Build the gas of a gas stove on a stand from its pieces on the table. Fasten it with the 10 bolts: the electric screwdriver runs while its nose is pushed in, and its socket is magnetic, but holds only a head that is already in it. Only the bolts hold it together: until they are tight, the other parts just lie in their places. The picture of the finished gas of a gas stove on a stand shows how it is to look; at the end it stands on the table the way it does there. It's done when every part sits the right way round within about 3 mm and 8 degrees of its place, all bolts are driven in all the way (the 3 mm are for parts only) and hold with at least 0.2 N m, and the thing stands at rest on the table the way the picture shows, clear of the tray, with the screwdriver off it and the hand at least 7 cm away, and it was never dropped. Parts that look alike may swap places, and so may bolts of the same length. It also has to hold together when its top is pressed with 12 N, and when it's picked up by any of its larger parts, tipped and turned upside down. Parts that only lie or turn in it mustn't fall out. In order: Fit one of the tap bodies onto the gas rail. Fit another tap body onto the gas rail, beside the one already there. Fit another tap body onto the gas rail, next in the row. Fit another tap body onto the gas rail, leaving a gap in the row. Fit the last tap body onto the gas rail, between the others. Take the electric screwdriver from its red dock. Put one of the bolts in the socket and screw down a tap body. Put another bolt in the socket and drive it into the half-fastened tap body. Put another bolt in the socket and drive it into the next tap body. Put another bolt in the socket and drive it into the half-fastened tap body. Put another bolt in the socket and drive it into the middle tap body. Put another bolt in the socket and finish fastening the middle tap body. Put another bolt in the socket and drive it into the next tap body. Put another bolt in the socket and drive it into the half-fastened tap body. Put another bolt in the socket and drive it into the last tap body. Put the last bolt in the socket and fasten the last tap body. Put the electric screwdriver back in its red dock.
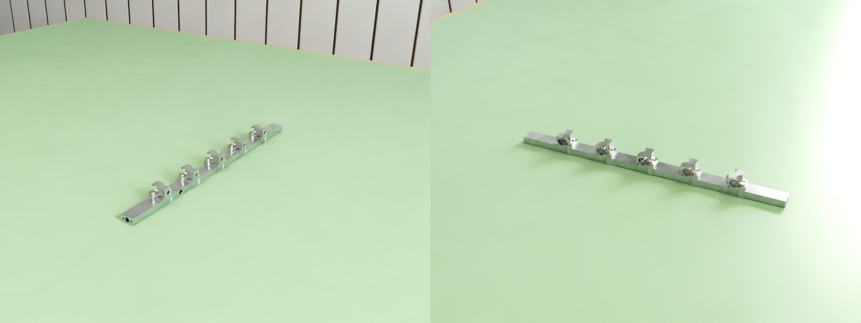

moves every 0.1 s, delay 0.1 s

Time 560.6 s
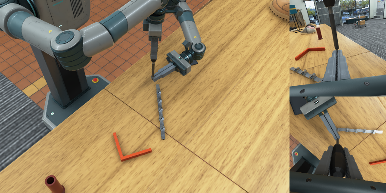C553 R509692449500600499498499400028e443638398 L509729449419512442442500581002e538702567

R499500501500496499500
R498500500500488499500
R499499500500481499500
R499499500501476499500
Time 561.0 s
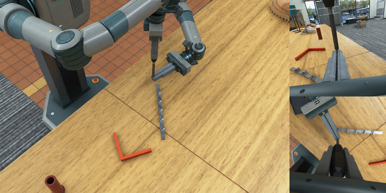C553 R509692449500600499501499400028e443638398 L509729449419512442442500581002e538702567

R499499500501474499500
R499500501500473499500
R498500501500473499500
R498499500500473499500
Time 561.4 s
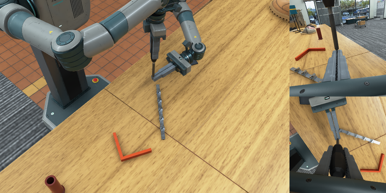C553 R509692449500600500527500404028e443639398 L509728449419512442442500581002e538702567

R498499499501472500500
R499499498501472500500
R500500499501473500500
R500499500500473499500
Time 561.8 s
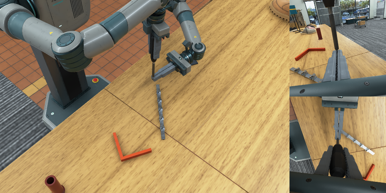C553 R509692449500600500553500415028e443640398 L509728449419512442442500581002e538702567

R500499501500473499500
R499499502500473499500
R498498501501473499500
R498498501501473499500
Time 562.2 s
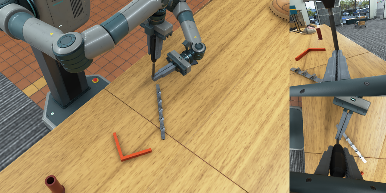C553 R509692449499600500575500434028e444641398 L509728449419512442442500581001e538702567

R499499500501476499500
R499499500
hold
hold
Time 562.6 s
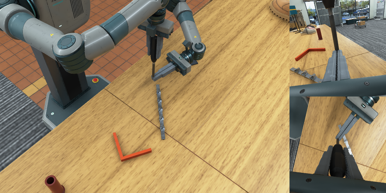C553 R509692449500600500589500455028e444641398 L509728449419512442442500581002e538702567

hold
R498498501501499499500
hold
hold
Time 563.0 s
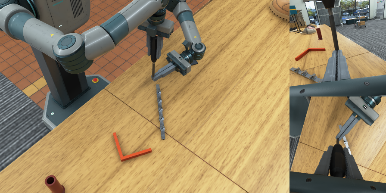C553 R509692449500600500591500458028e444642398 L509728449419512442442500581002e538702567

R499498500
hold
hold
hold
